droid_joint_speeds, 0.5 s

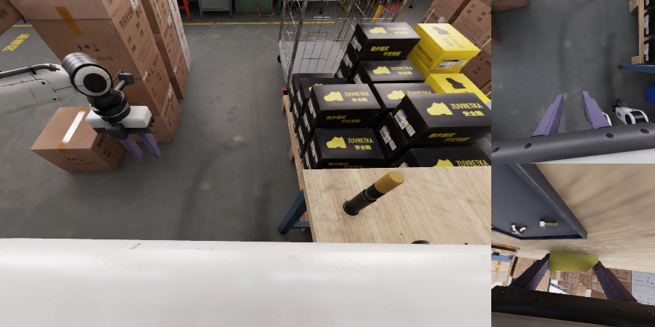R joints 53 74 -127 111 59 -96 17, 9 -546 26, -66 -62 -42, 69 -73 0, 96. L joints 81 56 -95 99 83 -79 -135, 460 299 109, 0 0 -100, 2 -100 0, 44. Torso joints 395. Base. Camera 138 1 589, 52 1 -86, 1 -100 0

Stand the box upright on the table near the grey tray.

[-0.01, -0.01, 0.00, -0.02, 0.00, 0.01, 0.00, 0.29, 0.00, 0.00, 0.00, 0.00, 0.00, 0.00, 0.00, 0.66, 0.000, 0.000, 0.000, 0.000]
